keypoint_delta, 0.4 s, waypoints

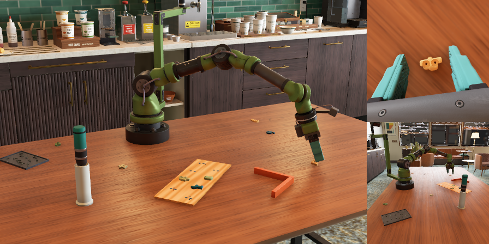R 444 570 1459, 34 94 -4, -14 0 -99, 58. Camera 605, 0 30 95, 100 0 0

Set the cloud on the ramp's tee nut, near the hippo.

R500514499500499493501499505
